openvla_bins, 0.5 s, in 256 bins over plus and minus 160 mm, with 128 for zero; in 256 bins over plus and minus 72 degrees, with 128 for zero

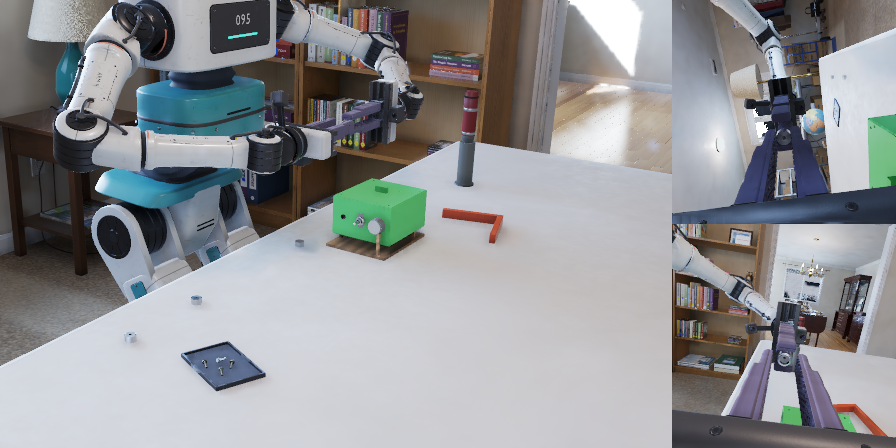R 7 -192 1682, 51 -27 82, 86 20 -47, 28. L 27 -201 1711, -51 27 -81, -3 94 33, 17. Camera 615, 3 -94 -34

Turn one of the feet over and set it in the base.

132 127 133 128 128 128 57 128 128 128 128 128 128 0
